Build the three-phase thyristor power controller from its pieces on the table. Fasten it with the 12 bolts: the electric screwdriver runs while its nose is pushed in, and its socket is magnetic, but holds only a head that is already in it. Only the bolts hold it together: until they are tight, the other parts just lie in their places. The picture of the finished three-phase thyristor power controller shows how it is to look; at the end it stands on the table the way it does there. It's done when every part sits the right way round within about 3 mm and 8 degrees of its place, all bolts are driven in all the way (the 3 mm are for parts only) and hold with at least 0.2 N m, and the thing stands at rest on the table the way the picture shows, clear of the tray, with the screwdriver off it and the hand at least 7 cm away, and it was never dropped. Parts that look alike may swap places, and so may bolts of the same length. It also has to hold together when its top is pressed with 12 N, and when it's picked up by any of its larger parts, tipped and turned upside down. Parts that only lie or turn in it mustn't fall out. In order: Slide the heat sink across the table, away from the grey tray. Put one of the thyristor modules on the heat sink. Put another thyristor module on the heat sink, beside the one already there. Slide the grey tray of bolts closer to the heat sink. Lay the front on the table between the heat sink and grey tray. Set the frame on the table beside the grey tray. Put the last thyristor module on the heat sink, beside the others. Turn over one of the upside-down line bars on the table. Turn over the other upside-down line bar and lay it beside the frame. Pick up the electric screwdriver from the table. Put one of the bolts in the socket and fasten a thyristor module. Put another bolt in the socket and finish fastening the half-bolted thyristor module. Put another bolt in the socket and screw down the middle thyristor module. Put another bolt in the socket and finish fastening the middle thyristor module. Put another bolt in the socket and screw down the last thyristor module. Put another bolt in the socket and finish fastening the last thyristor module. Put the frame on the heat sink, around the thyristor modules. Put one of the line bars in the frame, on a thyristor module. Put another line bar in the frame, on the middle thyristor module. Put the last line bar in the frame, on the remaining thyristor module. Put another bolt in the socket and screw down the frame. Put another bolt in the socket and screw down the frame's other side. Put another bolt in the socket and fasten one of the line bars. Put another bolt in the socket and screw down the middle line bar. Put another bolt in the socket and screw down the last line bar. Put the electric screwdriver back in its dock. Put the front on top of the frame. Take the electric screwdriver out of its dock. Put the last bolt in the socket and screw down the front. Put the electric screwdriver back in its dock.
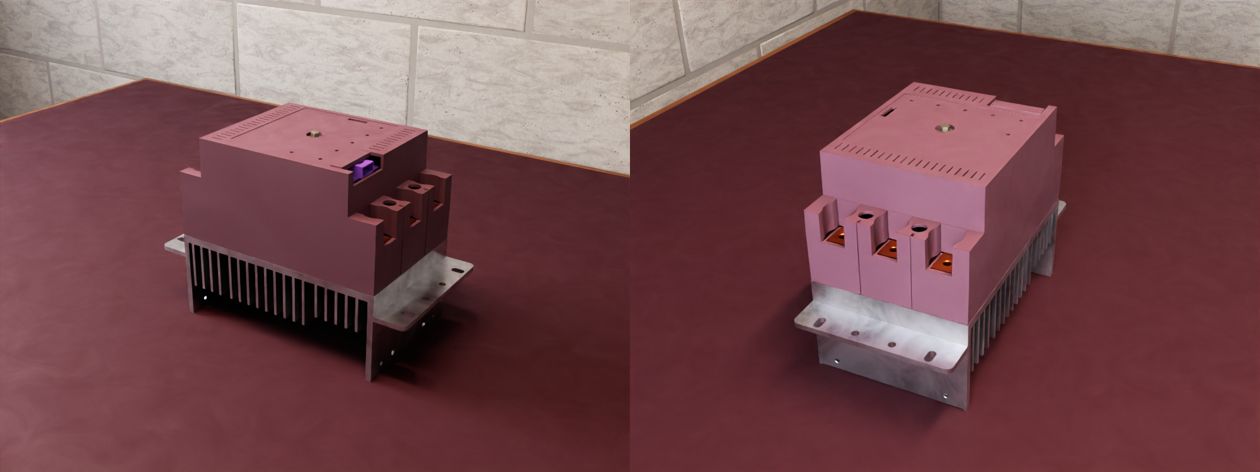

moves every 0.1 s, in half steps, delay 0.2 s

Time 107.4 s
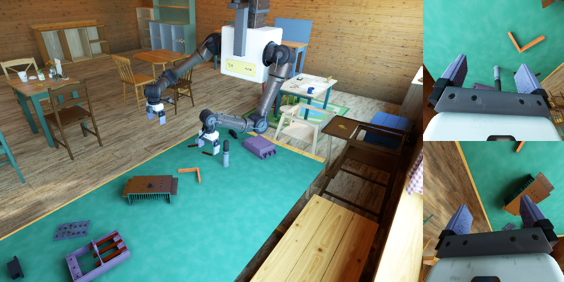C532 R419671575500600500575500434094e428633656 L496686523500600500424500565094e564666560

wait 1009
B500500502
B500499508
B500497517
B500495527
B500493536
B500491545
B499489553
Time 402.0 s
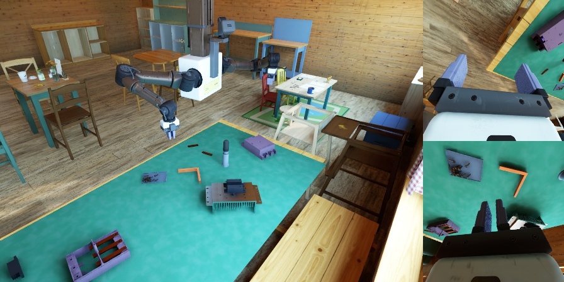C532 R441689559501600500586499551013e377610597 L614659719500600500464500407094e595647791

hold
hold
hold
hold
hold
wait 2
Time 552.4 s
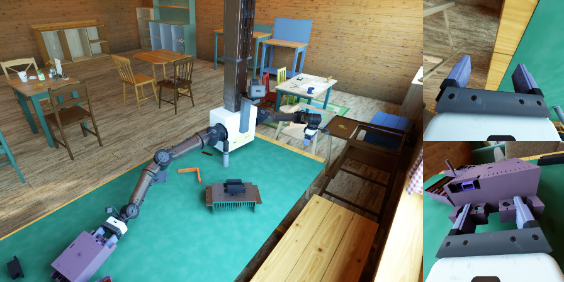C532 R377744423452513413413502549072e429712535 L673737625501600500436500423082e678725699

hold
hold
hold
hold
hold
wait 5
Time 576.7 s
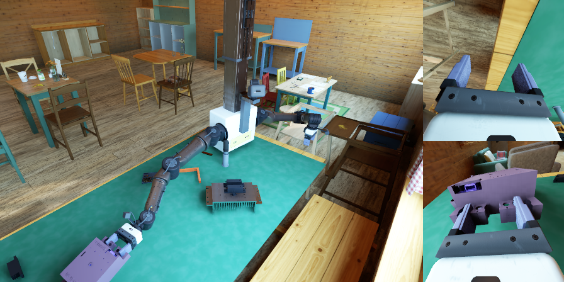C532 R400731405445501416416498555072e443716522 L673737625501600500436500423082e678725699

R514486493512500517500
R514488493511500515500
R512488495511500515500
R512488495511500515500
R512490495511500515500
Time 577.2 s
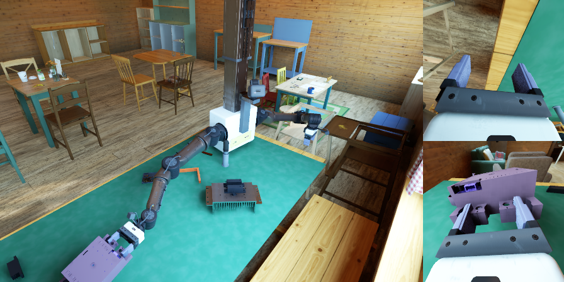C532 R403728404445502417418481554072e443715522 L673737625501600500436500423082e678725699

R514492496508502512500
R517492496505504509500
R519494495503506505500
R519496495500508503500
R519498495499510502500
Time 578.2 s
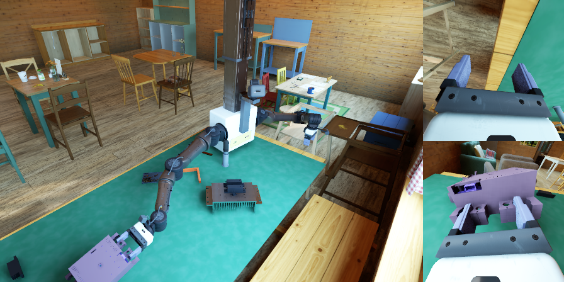C532 R412726402435504424427468560071e448715518 L673737625501600500436500423082e678725699

R520500498499510502500
R521502497500510500500
R518502497500508500500
R517502496500506500500
R515504494502504501500
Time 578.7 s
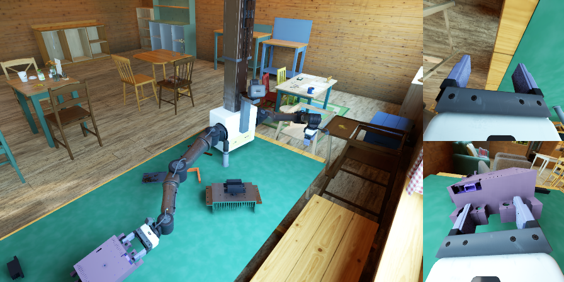C532 R417726401430503429432468566071e454716515 L673737625501600500436500423082e678725699

R512506492
R509508492500502500500
R506506492
R508504491499500502500
R505502494
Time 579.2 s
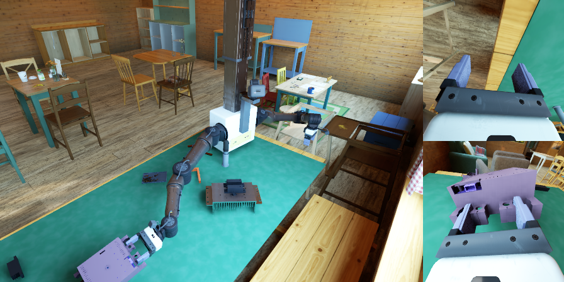C532 R421728399427504432434468568071e460717512 L673737625501600500436500423082e678725699

R504502495
hold
hold
hold
hold
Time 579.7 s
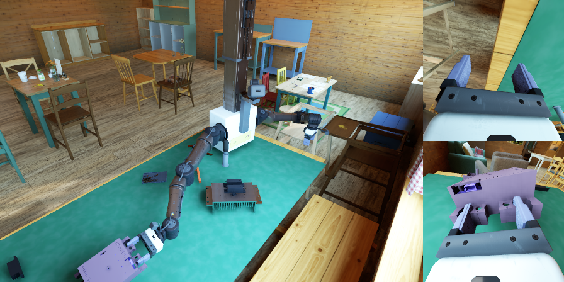C532 R421729399426503432435467569071e464718511 L673737625500600500436500423082e678725699

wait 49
R499500502501500498500
R495498503500502500500
R490500509500506500500
R484500513500508500500
R479498516
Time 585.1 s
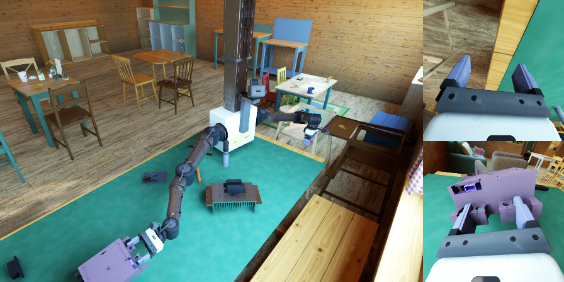C532 R421729399426503433436467569071e464718511 L673737625501600500436500423082e678725699

R473498520
R469498521500510503500
R467498522
R467498522
R468498520500508503500
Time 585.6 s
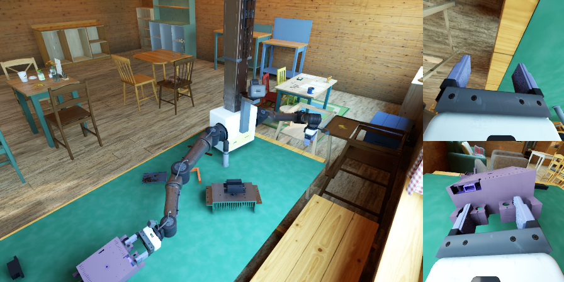C532 R418729401426504433435469569072e458717513 L673737625501600500436500423082e678725699

R467498522
R465496523
R465496523501510506500
R465494520
R466496519
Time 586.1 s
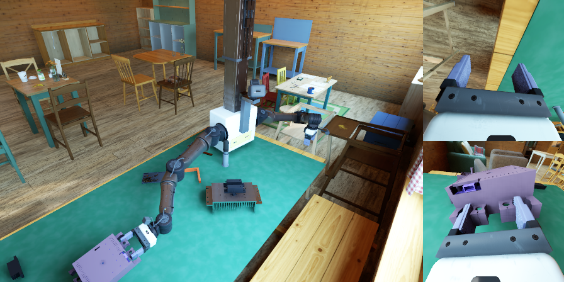C532 R413729405427504432434469569072e450716517 L673737625501600500436500423082e678725699

R466496519
R472496515
R480496512499508504500
R486496507
hold
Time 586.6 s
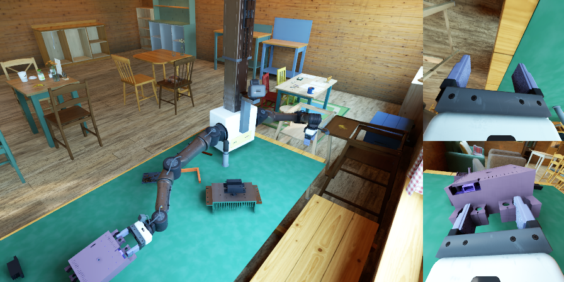C532 R407729408427504432434469569072e445715521 L673737625501600500436500423082e678725699

hold
hold
hold
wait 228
R484498500499502502500
R477500494497496500500
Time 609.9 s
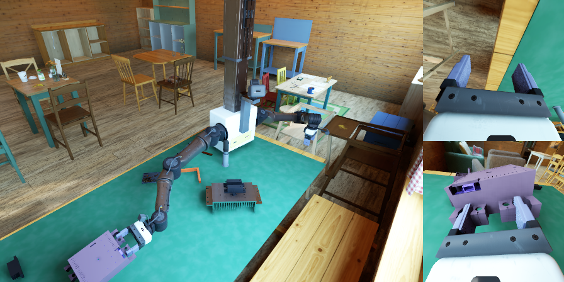C532 R407729409426504432435468569072e445715521 L673737625501600500436500423082e678725699

R472502490496492502500
R475502490497492503500
R478500492499494502500
R479500493499494502500
R477500496499496502500
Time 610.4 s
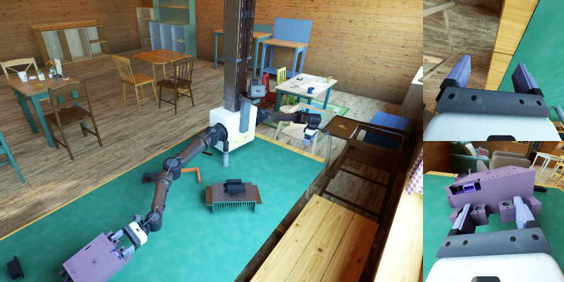C532 R402730407431503427430470565072e446716520 L673737625500600500436500423082e678725699

R476498501500498500500
R474498507500500500500
R471498513
R470498517
R469498519
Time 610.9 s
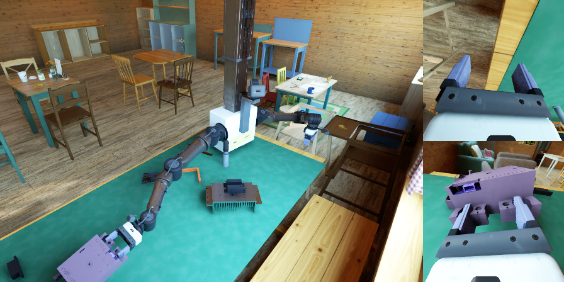C532 R398730406435503424426470561072e446716520 L673737625501600500436500423082e678725699

R468496520
R469496521
R470496524499512504500
R468496526
R468496526499512504500
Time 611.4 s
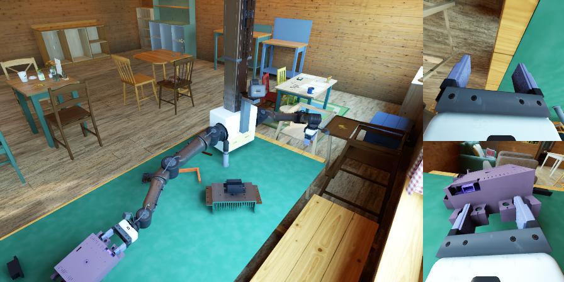C532 R393730409438504422424471559073e442715523 L673737625501600500436500423082e678725699

R467496524
R468496523499512504500
R470494524
R470494524499512504500
R470496524
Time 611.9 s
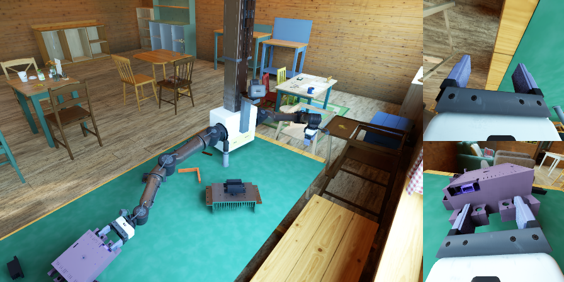C532 R388730414437504423425471560074e437713527 L673737625501600500436500423082e678725699

R467496524499512504500
R468494523
R468494523499512504500
R468494523
R472494518
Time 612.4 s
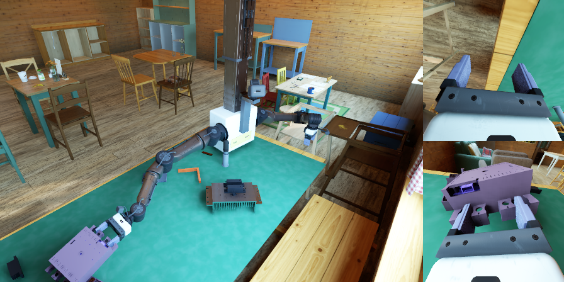C532 R383730418436504423426471560074e433711531 L673737625501600500436500423082e678725699

hold
R488496505499512504500
R492496504
hold
hold
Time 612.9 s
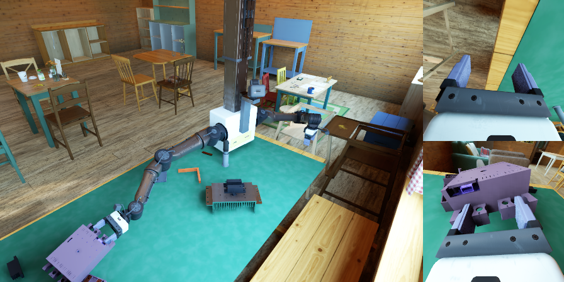C532 R379730421435504424427471562075e431710533 L673737625501600500436500423082e678725699

hold
hold
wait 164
R496494502497506503500
R503488497499502502500
R509480492498500499500
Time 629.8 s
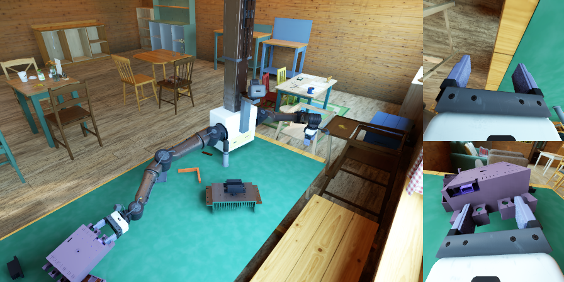C532 R379730421434504425428470562074e431711533 L673737625501600500436500423082e678725699

R512474492495498496500
R514474493491496492500
R513484490487492487500
R517496486484488482500
R528502482485484480500
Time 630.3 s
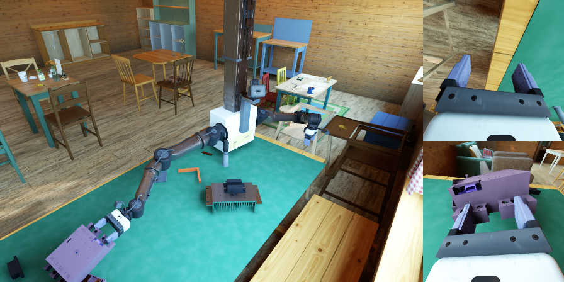C532 R382725419437504422424477560073e430709534 L673737625501600500436500423082e678725699

R540504476487484481500
R557508472490480484500
R559512473495482488500
R547518481498488493500
R534526487498492496500
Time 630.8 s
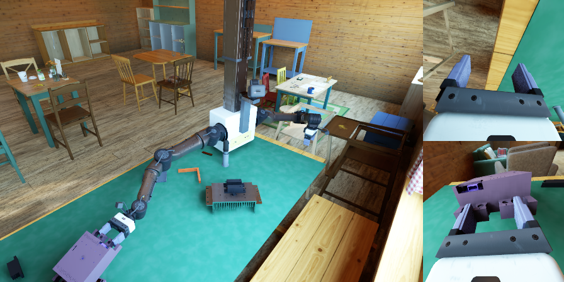C532 R392726414448504414414496552071e431710533 L673737625501600500436500423082e678725699

R523536491
R515536494503492497500
R507520498
hold
hold
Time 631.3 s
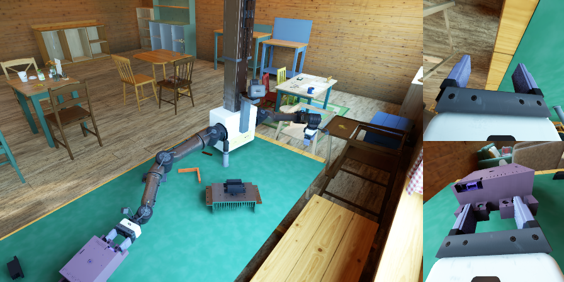C532 R397733412451504413413499549072e433712531 L673737625501600500436500423082e678725699

hold
hold
hold
hold
hold
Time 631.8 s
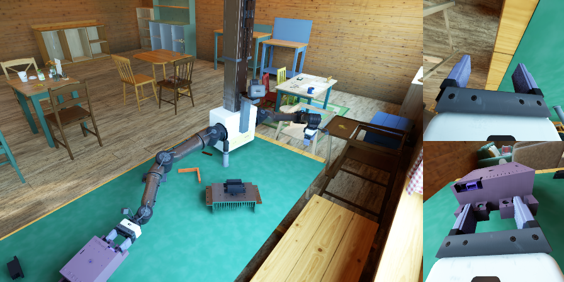C532 R397733412451504413413499549071e433712531 L673737625500600500436500423082e678725699

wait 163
R503500497
R499500502500496500500
R492498506500498500500
R487498510
R484498513499500502500
hold
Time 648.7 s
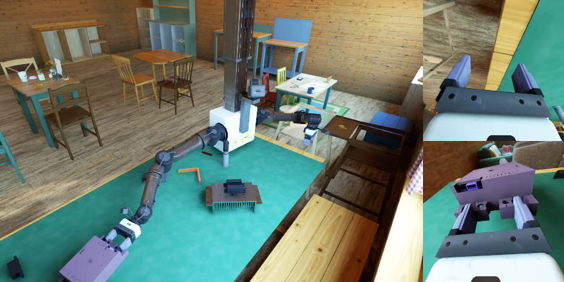C532 R397734413452504413412499548071e433712531 L673737625500600500436500423082e678725699

hold
R498496499
hold
hold
hold
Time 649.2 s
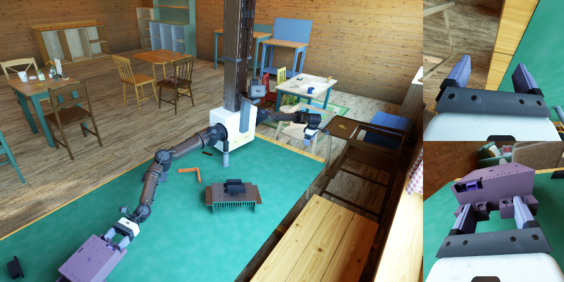C532 R395734414452504412412499548071e431711533 L673737625501600500436500423082e678725699

hold
R500498500499502502500
hold
hold
hold
hold
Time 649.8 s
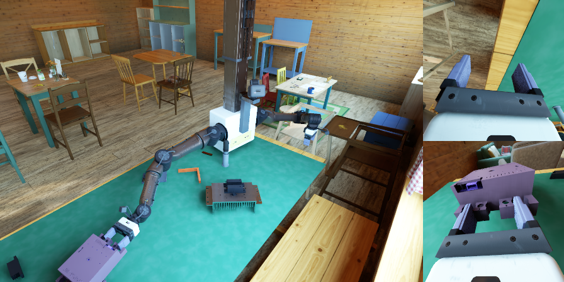C532 R395733415451504413413499549071e431711533 L673737625501600500436500423082e678725699

R500498497
hold
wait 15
R500498500500500500500
hold
hold
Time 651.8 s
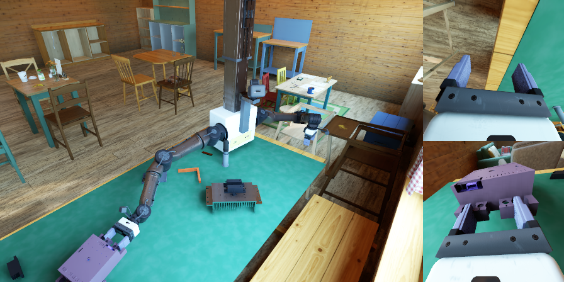C532 R395733414451504413413499549071e431711532 L673737625501600500436500423082e678725699

R500500500
hold
hold
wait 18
R500494500
R500482500
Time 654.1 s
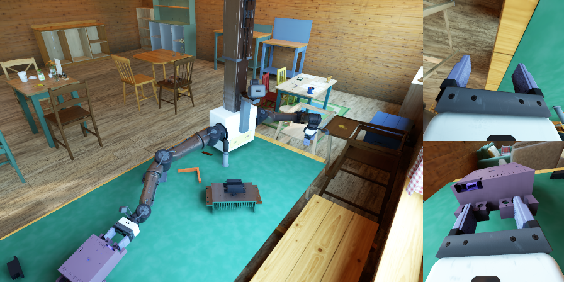C532 R395733414451504413413499549071e431711532 L673737625501600500436500423082e678725699

R502466501
R502450501497498500500
R500438497496498499500
R495428493496500499500
R492430485496502499500
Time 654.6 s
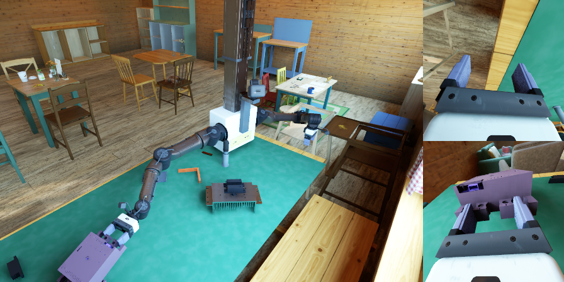C532 R395727415451504413413499549072e430709534 L673737625501600500436500423082e678725699

R488444477
R483464470497502500500
R480480465
R480498468
R489520478
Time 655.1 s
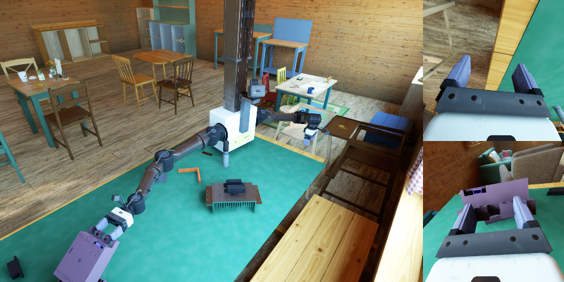C532 R392712409451503413413502549071e434709530 L673737625501600500436500423082e678725699

R496538486
R501542493
R501542496
R499544494
R498532496
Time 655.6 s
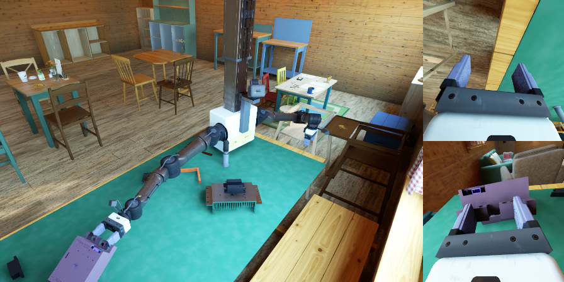C532 R390717406452501412413502548071e443714522 L673737626501600500436500423082e678725699

hold
hold
hold
hold
hold
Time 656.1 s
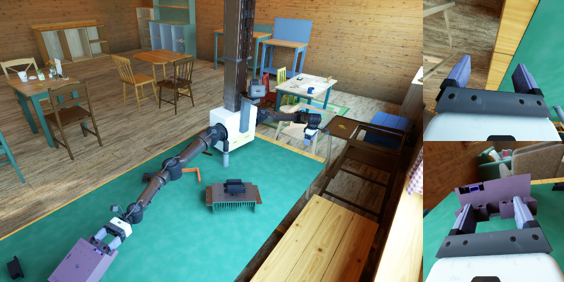C532 R390723406451502413413502549071e445716521 L673737625501600500436500423082e678725699

hold
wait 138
R502506501
R505516509
R507524516500500500500
R511528522
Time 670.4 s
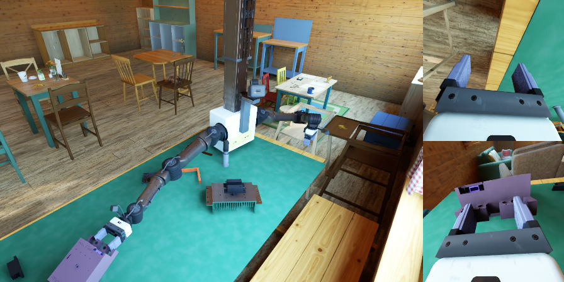C532 R390723406450502413413502550071e445717521 L673737625501600500436500423082e678725699

R514526524
R515520526
R517516530500498500500
R521514538
R523512545
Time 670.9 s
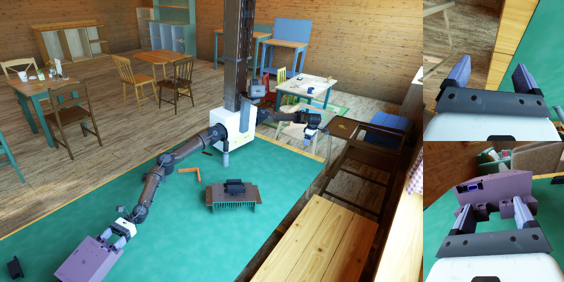C532 R393729411450501413413502550071e434713530 L673737625500600500436500423082e678725699

R524510546
R523510545e475466534
R521510541
R519510537
R520508535
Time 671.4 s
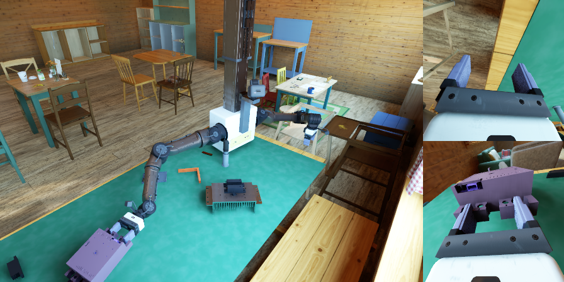C532 R399732423451501413413501549071e426702539 L673737625501600500436500423082e678726699

R520510535
R519508537
R519504537
R519502537
R519500537
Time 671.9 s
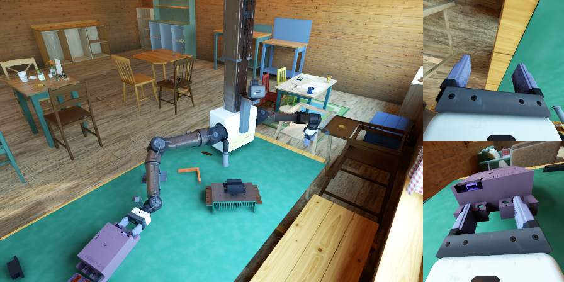C532 R404735431451501413413502549071e423696545 L673737625501600500436500423082e678726699

R520500535e488484524
R515500528
R508498515
hold
hold
